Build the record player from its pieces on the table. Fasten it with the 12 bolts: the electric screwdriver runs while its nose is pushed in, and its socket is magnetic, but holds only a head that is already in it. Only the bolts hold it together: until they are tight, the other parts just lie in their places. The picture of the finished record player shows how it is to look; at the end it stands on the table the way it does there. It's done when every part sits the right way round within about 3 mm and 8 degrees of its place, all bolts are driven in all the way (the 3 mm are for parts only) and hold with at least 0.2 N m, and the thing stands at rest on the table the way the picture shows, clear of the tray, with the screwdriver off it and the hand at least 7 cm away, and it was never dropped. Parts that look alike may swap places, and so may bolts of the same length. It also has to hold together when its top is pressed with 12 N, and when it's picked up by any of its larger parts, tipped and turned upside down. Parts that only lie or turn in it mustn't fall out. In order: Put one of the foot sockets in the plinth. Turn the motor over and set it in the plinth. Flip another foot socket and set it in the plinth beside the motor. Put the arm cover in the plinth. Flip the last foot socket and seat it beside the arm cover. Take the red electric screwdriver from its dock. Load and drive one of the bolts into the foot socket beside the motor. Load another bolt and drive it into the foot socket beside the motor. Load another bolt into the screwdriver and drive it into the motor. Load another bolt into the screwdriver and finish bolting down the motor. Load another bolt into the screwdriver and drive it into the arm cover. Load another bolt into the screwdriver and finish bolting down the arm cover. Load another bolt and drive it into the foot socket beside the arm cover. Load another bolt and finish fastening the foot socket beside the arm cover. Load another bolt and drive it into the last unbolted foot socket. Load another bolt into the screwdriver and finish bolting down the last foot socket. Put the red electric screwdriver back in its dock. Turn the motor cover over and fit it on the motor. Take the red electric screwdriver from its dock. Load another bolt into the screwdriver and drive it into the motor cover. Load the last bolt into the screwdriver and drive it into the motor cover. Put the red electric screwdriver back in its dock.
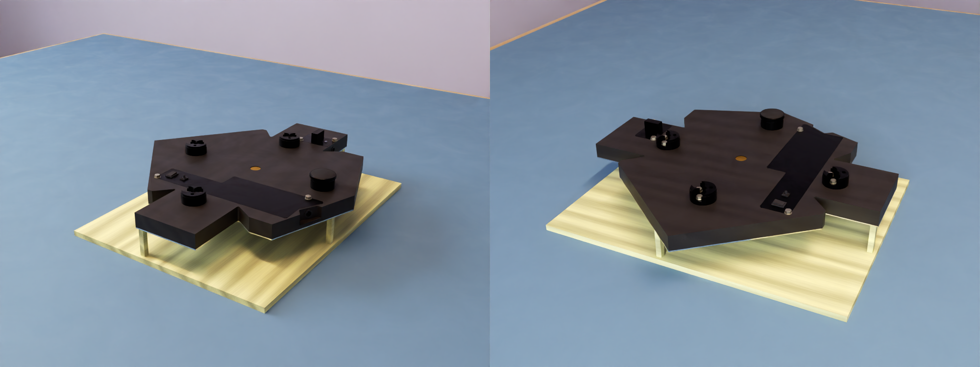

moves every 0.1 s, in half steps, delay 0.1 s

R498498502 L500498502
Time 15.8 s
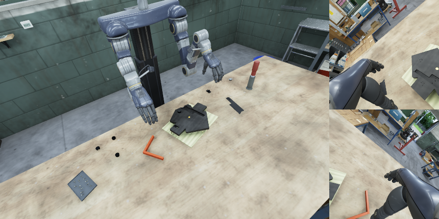C543 R462632388500600500551500414096t515488623i521606624m504606625r487607622l472604602e434644449 L550638463500600500449500586096t515512623i521394624m504394625r487393622l472396602e524653520

hold
L498500502
L498500502
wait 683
Ri498500500m500488501r500494501l500499500
Ri496500500m500457488r500467498l502482507
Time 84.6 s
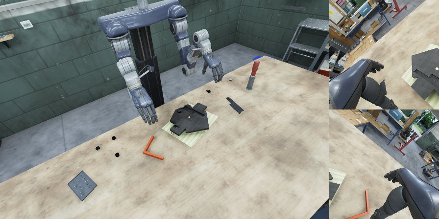C543 R462632388500600500551500414096t515488623i521606624m504606625r487607622l472604602e434644449 L550638463500600500449500586096t515512623i521394624m504394625r487393622l472396602e524653520

Ri495500500m502441464r502438474l505451500
Ri496500500m502454454r502443453l507437475
Rm502478464r503467451l505454453
Rl503482460
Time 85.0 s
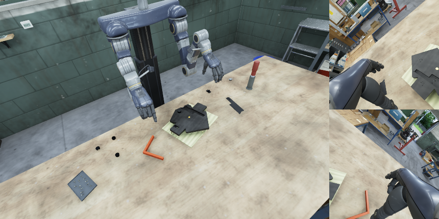C543 R462632388500600500551500414073t515488623i516605624m506546587r490542588l477545593e434644449 L550638463500600500449500586096t515512623i521394624m504394625r487393622l472396602e524653520

Rm500498493r500499490l500499479
Rm500500495l501500496
Rr501500498l501500498
Rl501500498
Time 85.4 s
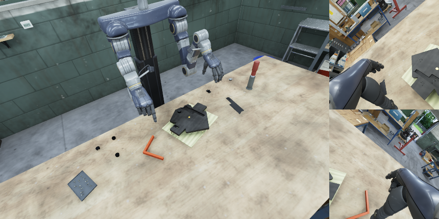C543 R462632388500600500551500414072t515488623i515605624m506543575r490540570l479538562e434644449 L550638463500600500449500586096t515512623i521394624m504394625r487393622l472396602e524653520

Rr500500498l500501497
Rr500500498l500500499
Rl500500499
hold
Rr500501499
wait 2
R498500502t500505501i500490501
R491508505t500512501i500483499
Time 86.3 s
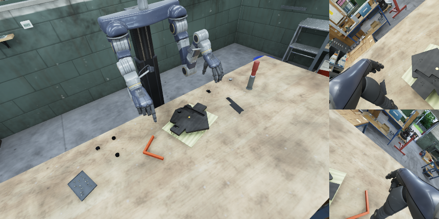C543 R462632388500600500551500414072t515488623i515605624m506544574r490540566l479539560e434644449 L550638463500600500449500586096t515512623i521394624m504394625r487393622l472396602e524653520

R479516507500502500500i500484497
R465530511500504500500t500512499i500486488
R452542517500506500500t500510493i501488484
R440550521500508500500t500513486i501490487
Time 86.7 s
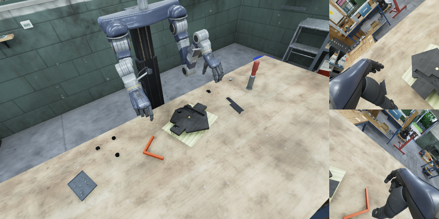C543 R457637390500600500549500413046t515502624i516583618m506544574r490540566l479539560e430649455 L550638463500600500449500586096t515512623i521394624m504394625r487393622l472396602e524653520

R433554524500508500500t501511484i501491493
R429554525500508500500t501511488i500497499
R429554525500508500500t500504497
R428558521500508500500t500505499i501495498m500500499r500500498l500501499
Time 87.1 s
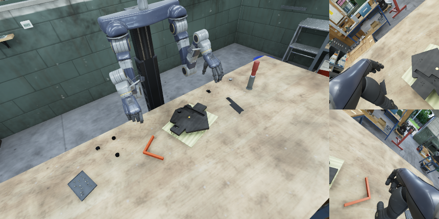C543 R442649394500600500544500410027t516517608i517573608m506544574r490540566l479539560e424656469 L550638463500600500449500586096t515512623i521394624m504394625r487393622l472396602e524653520

R430560518500508500500t500511497i502487496m500500497r500500497l501500497
R430560520500508500500t501516494i503483493l501500497
R431560522498508500500t501514495i502488496m500500497r500500497l501500497
R430560520498508500500t500496501i498509503m500500502r500500502l500500502
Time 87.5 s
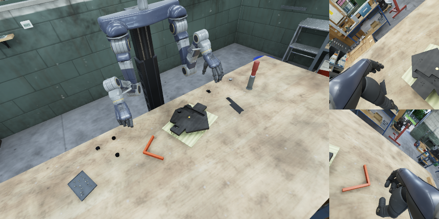C543 R426663398501600500538500408008t517529604i519560603m506544571r490540564l479539557e421659483 L550638463500600500449500586096t515512623i521394624m504394625r487393622l472396602e524653519

R430558518500508500500
R432558520500508502500m500500502r500500502
R433558524500508502500m500500502r500500501
R431558526500508500500
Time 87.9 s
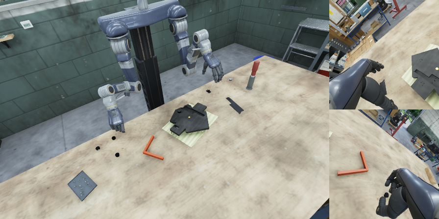C543 R411676402500600500533500405019t516523606i517571607m506544573r490540566l479539559e421660492 L550638463500600500449500586096t515512623i521394624m504394625r487393622l472396602e524653519

R429558525500508500500
R427558523500508500500
R428556521500508500500
R438552521500506500500
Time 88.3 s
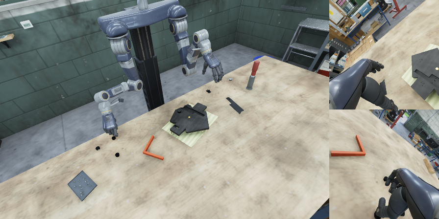C543 R395689407501600500527500404020t516523606i517572607m506543575r491540566l479539559e422660495 L550638463500600500449500586096t515512623i521394624m504394625r487393622l472396602e524653519

R451542521498506502500
R464530517
R477518511500502500500
R489508506500502500500
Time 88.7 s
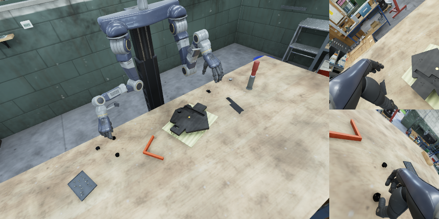C543 R385698411500600500523500403020t516523606i517572607m506543575r491540566l479539559e422660495 L550638463500600500449500586096t515512623i521394624m504394625r487393622l472396602e524653519

hold
hold
hold
hold
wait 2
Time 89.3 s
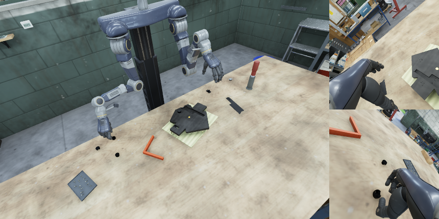C543 R385698411500600500523500403020t516523606i517572607m506543575r491540566l479539559e422660495 L550638463500600500449500586096t515512623i521394624m504394625r487393622l472396602e524653519

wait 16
R500500502
R500506502
R500512502
R501522504
R501530504
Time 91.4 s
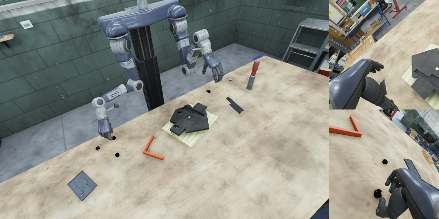C543 R385702411500600500523500403020t516523606i517572607m506543575r491540566l479539559e422660496 L550638463500600500449500586096t515512623i521394624m504394625r487393622l472396602e524653519

R500530502
R500526502
R498520502
R498510502
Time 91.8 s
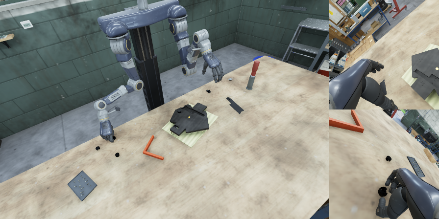C543 R385708411500600500523500403020t516522606i517572607m506543575r491540566l479539559e422660496 L550638463500600500449500586096t515512623i521394624m504394625r487393622l472396602e524653519

hold
R500500502
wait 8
Rt500501500
Rt501505500i501496500
hold
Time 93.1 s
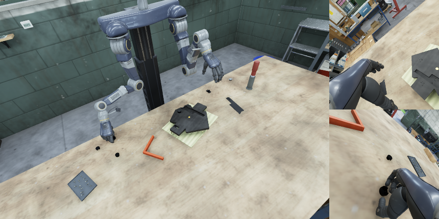C543 R384708411500600500523500403019t517524606i517571607m506543575r491540566l479539559e422660496 L550638463500600500449500586096t515512623i521394624m504394625r487393622l472396602e524653519

Ri501496501
Ri500496501
Rt500501500i500496500
Rt500501500i500495500
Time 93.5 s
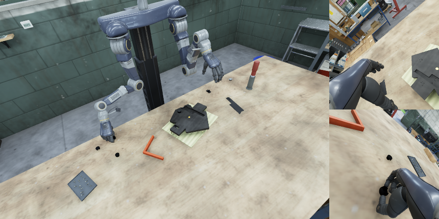C543 R384708411500600500523500403012t517527606i517566608m506543575r491540566l479539559e422660496 L550638463500600500449500586096t515512623i521394624m504394625r487393622l472396602e524653519

Rt500498500i500499499
Rt500501499i500497499m500500498r500500499l500500499
Rt500503499i501497498m500500497r500500497l500500497
Rt500504499i500496499m500500497
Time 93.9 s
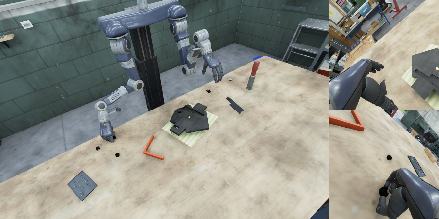C543 R384708411500600500523500403012t517527606i518564608m506543573r491540565l479539558e422660496 L550638463500600500449500586096t515512623i521394624m504394625r487393622l472396602e524653519

Rt500504499m500500497r500500497
Ri500496499m500500497r500500497l501501498
Rm500500497l501501498
Rm500500497r499500497l501501498
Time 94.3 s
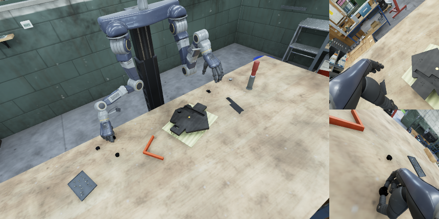C543 R384708411500600500523500403011t517528606i517564608m506544569r491540561l479540555e422660496 L550638463500600500449500586096t515512623i521394624m504394625r487393622l472396602e524653519

Ri501495498m500500497l500501498
Rm500500497r500501498
Rr500501498l500501498
Rm500501498l500501499
Rr500501499
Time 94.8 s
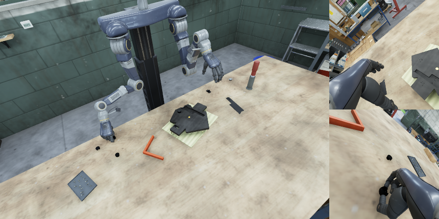C543 R384708411500600500523500403011t517529606i518564608m506544565r490541558l479541552e422660496 L550638463500600500449500586096t515512623i521394624m504394625r487393622l472396602e524653519

hold
Rr500501499
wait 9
R500494502
R500486502
R498470502
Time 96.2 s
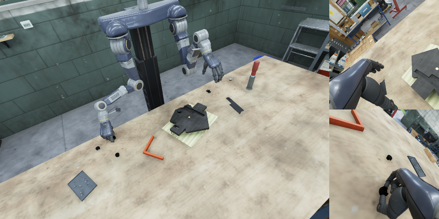C543 R384707411500600500523500403011t517529606i518564608m506545565r490542557l479541552e422660496 L550638463500600500449500586096t515512623i521394624m504394625r487393622l472396602e524653519

R500454502500502500500
R512440500500504500500
R528434500500506500500
R549440503502510500500
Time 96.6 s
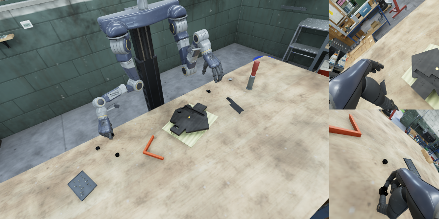C543 R386697411500600499521500402011t517529606i518564608m506545565r490542557l479541552e422660497 L550638463500600500449500586096t515512623i521394624m504394625r487393622l472396602e524653519

R570448506502514500500
R586460508500518500500
R596470506500520500500
R602478505500518498500
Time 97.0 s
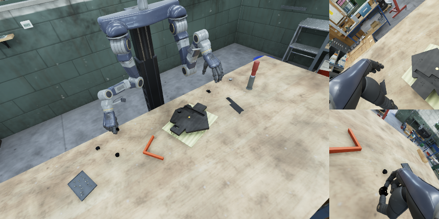C543 R403687412499600501509501400011t517529606i518564608m506545565r490542557l479541552e421658508 L550638463500600500449500586096t515512623i521394624m504394625r487393622l472396602e524653519

R604484503500514498500
R604492503500512498500
R604496503500510498500
R600496507500506498500
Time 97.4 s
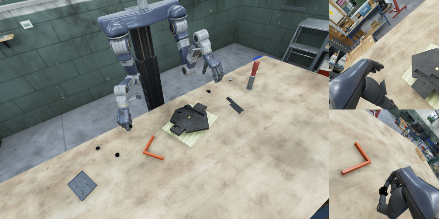C543 R426684413500600500499500400011t517529606i518564608m506545565r490542557l479541552e417657512 L550638463500600500449500586096t515512623i521394624m504394625r487393622l472396602e524653519

R598494510500506500500
R600496509500506500500
R604500507500506498500t501503498
R602500509500506498500
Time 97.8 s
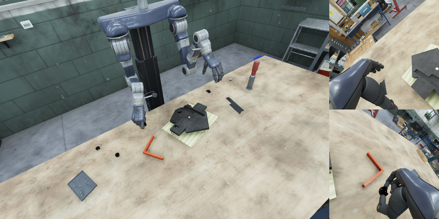C543 R448683414500600500494500400011t517529606i518564608m506545565r490542557l479541552e415659505 L550638463500600500449500586096t515512623i521394624m504394625r487393622l472396602e524653519

R601498511502506500500
R603496511502506500500
R604496509t499503499
R603496511500504498500
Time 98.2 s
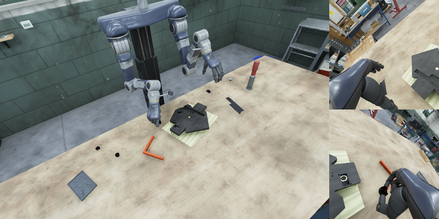C543 R471683416500600501490501401011t518529606i518564608m506545565r490542557l479541552e419660489 L550638463500600500449500586096t515512623i521394624m504394625r487393622l472396602e524653519

R601498511500506498500
R600498505500506500500
R602498503500506500500
R602500505500506498500
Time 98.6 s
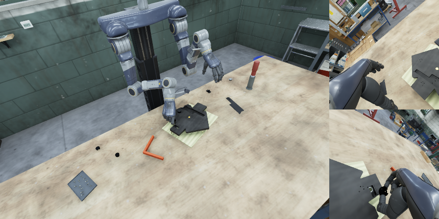C543 R494683418500600500485500401011t518529606i518564608m506545565r490542557l479541552e431656473 L550638463500600500449500586096t515512623i521394624m504394625r487393622l472396602e524653520

R600500507502506498500
R598500510502504500500
R596502510500504500500
R582508506500504498500e569458478
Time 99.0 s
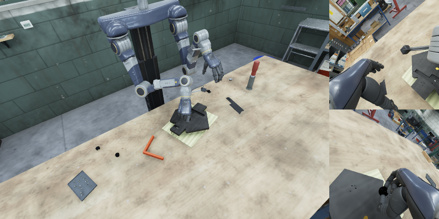C543 R516683419500600501481501402011t518529606i518564608m506545565r490542557l479541552e449648465 L550638463500600500449500586096t515512623i521394624m504394625r487393622l472396602e524653520

R561514505
R537522503500502498500
R518526501
R506524499
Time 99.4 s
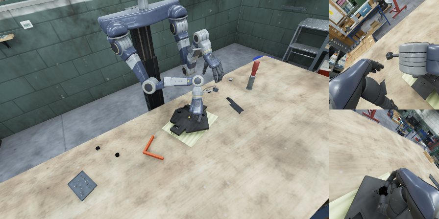C543 R529687420500600501479501402011t518529606i518564608m506545565r490542557l479541552e457643464 L550638463500600500449500586096t515512623i521394624m504394625r487393622l472396602e524653520

R500516500
R498508500
hold
hold
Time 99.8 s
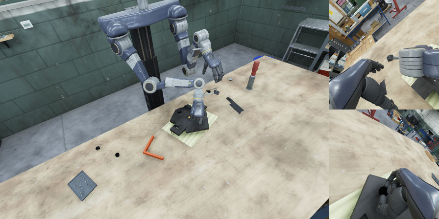C543 R529691420501600501479501402011t518529606i518564608m506545565r490542557l479541552e457643464 L550638463500600500449500586096t515512623i521394624m504394625r487393622l472396602e524653520

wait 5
Rt500503498
hold
hold
hold
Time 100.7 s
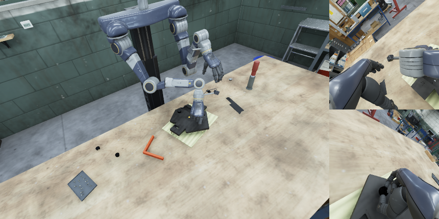C543 R529691420501600501479501402011t518529606i518564608m506545565r490542557l479541552e457643464 L550638463500600500449500586096t515512623i521394624m504394625r487393622l472396602e524653520

Ri501496499
hold
hold
Ri500495498
hold
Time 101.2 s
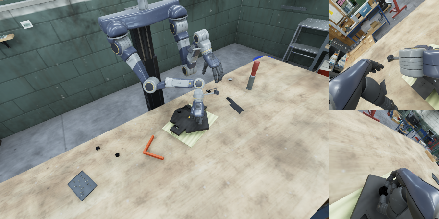C543 R529691420501600501479501402010t518529606i518565608m506545565r490542557l479541552e457643464 L550638463500600500449500586096t515512623i521394624m504394625r487393622l472396602e524653520

hold
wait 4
R498500502
R496506501
R494512501
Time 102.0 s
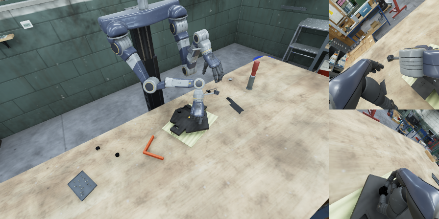C543 R529691420501600501479501402010t518529606i517565608m506545565r490542557l479541552e457643464 L550638463500600500449500586096t515512623i521394624m504394625r487393622l472396602e524653520

R496514501502498502500
R496512503
hold
hold
